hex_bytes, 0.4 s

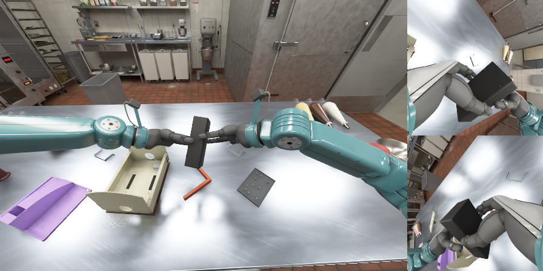R 4 279 309, -98 19 2, 16 71 69, 69, tips 15 7 124, 20 90 126, 4 91 125. L -33 293 307, 97 1 -23, -15 -71 -69, 88, tips 15 3 125, 21 -100 126, 4 -100 125. Base. Head -2 41. Camera 531, 0 66 75, 100 0 0

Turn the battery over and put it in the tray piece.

8008008008008008006FB8008008008008008008008008008008008008008008003BC8037B78017FF84D802801852800800800800800800
